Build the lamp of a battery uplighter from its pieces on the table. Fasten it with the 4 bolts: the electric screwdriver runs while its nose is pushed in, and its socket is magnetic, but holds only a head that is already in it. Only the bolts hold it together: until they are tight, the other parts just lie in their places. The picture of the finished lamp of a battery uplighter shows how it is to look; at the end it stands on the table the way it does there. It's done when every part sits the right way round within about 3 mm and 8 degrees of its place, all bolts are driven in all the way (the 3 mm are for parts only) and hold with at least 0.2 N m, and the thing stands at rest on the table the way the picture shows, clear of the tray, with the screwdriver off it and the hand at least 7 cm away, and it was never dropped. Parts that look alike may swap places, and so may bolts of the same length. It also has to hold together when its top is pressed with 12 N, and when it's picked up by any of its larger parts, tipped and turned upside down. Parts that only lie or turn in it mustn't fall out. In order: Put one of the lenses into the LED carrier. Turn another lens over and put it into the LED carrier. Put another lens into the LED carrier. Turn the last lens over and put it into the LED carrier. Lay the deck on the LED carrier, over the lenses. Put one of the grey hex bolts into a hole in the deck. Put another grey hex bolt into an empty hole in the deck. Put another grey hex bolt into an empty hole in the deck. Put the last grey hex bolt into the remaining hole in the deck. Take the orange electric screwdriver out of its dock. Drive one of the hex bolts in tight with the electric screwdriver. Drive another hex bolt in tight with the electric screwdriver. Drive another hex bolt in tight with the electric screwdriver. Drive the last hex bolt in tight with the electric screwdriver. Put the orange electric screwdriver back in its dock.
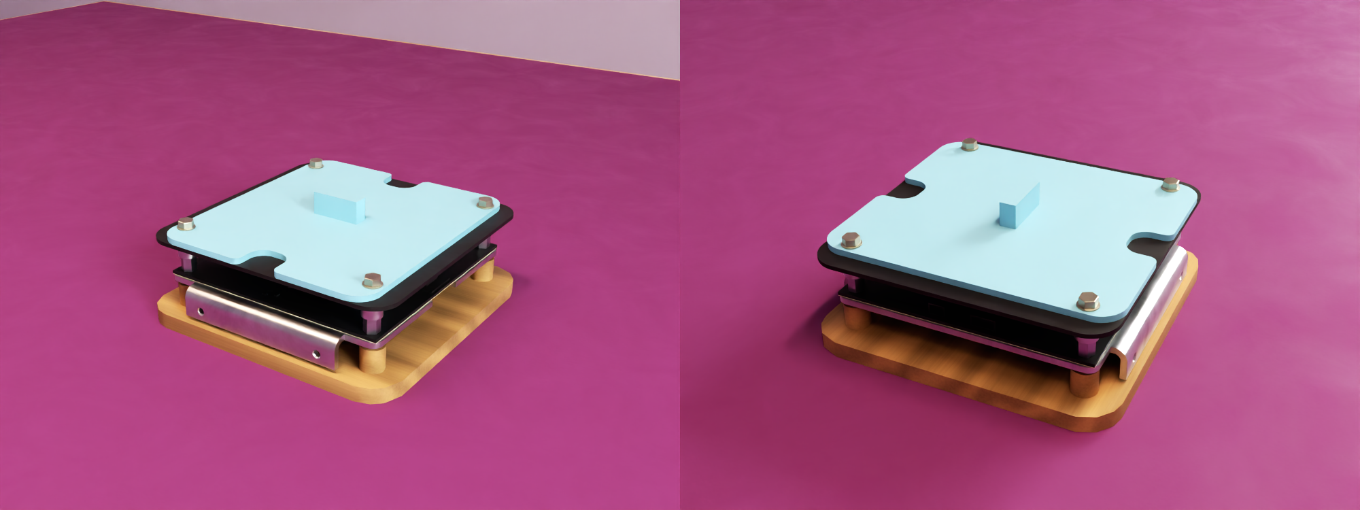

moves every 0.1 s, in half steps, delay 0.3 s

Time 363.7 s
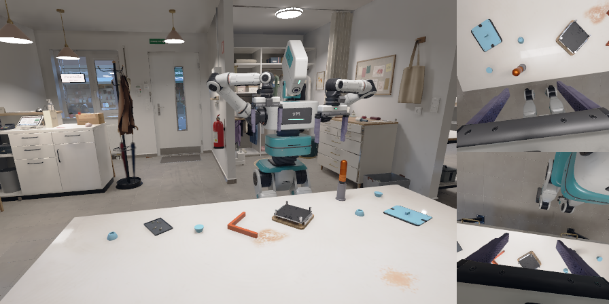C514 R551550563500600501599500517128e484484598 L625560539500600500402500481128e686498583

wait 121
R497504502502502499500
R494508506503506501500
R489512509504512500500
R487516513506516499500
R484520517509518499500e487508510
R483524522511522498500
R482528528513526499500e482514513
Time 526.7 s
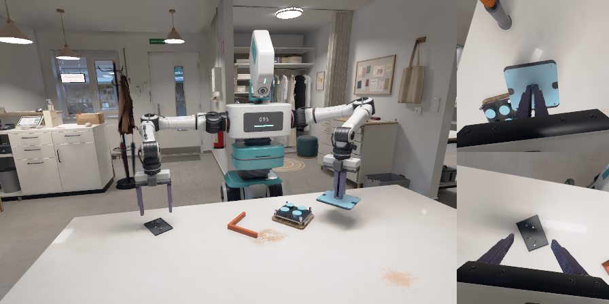C514 R426618474500600501598500518100e405533545 L609609484501600501572500431007e657519533

L412512491498492501500
L425526493499492503500
L449534494499494503500
L472534496
L489522497500498500500
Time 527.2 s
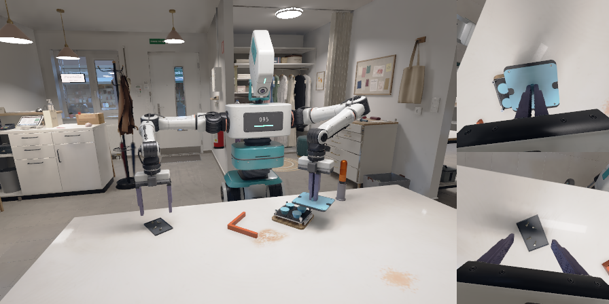C514 R426618474500600501598500518100e405533545 L584611482501600500578500437007e642519519

hold
L500500500
hold
hold
hold
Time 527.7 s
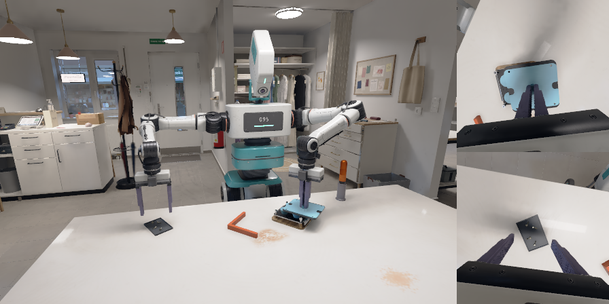C514 R426618474500600501598499518100e405533545 L578617481500600501580500439007e638522516

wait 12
L495500503
L486502511e491492496
L477502519
L473500521
L473502521
L473504521
L477506516
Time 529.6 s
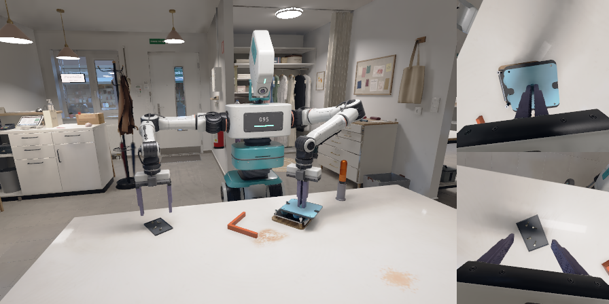C514 R426618474500600501598499518100e405533545 L575618484500600501580500439007e636521515

L486508508
L495508503
L497508499
L499506498
L500506500
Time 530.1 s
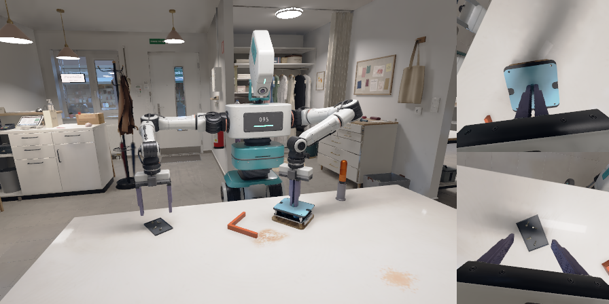C514 R426618474500600501598499518100e405533545 L569619488500600501580500439007e633522514

L500504500498500501515
L501504502500500500503
hold
hold
hold
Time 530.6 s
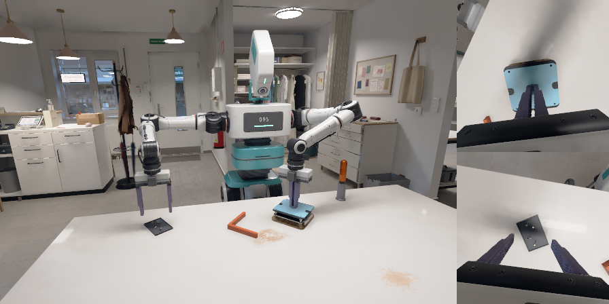C514 R426618474500600501598500518100e405533545 L569620488500600500580500439007e633522514

hold
hold
hold
hold
hold
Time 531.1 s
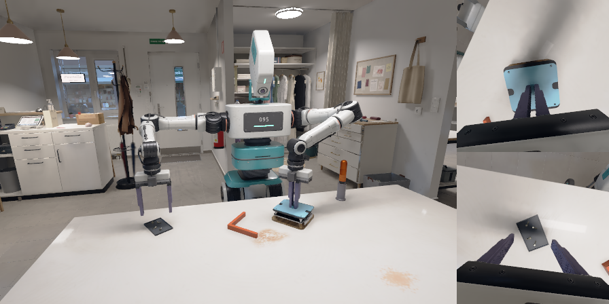C514 R426618474500600501598499518100e405533545 L569621488500600501580500439010e633522513

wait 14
L499498498
L497498499
L497498499
L499498498
hold
L501500497
L503502498
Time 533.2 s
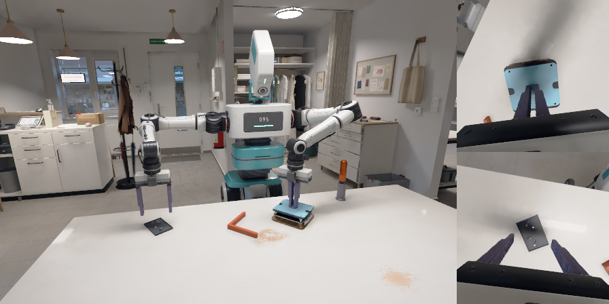C514 R426618474500600501598499518100e405533545 L569620488500600501580500439010e633522513

L506502501
hold
L502500503
L499500506
L496498505
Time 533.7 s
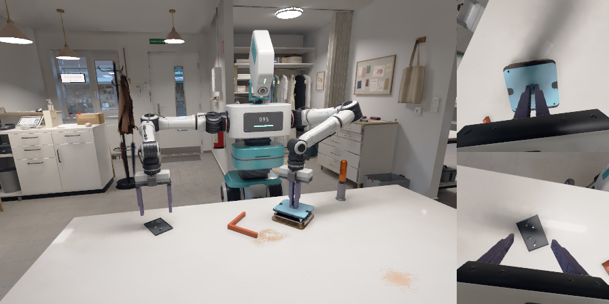C514 R426618474500600501598499518100e405533545 L570621488500600501580500439010e633522513

hold
L494498499
L495500496
L497500495
L501500494
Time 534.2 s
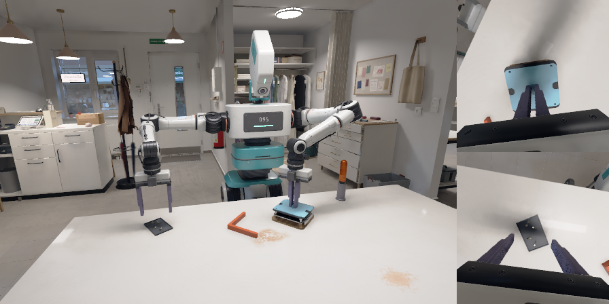C514 R426618474500600501598499518100e405533545 L569620489500600500580500439010e633522513

L504500495
L505502497
L507502500
L505502504
L501500506
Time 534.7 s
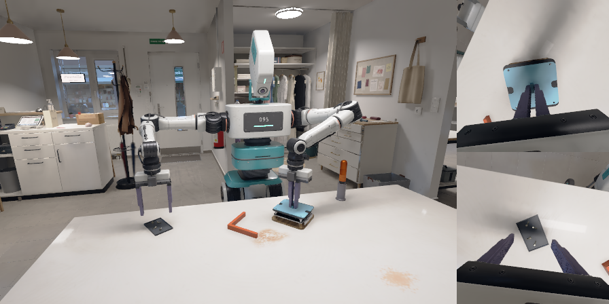C514 R426618474500600501598499518100e405533545 L569620487500600501579500439010e633522513

L499500506
L496500505
L493498504
L492498503
L493498497
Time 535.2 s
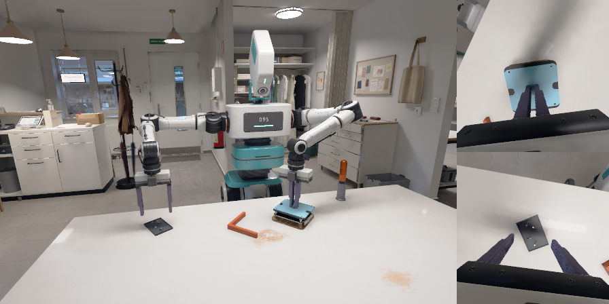C514 R426618474500600501598499518100e405533545 L569621489500600500580500439010e633522514

L497498492
L500500493
L504502495
L506502499
L508502502
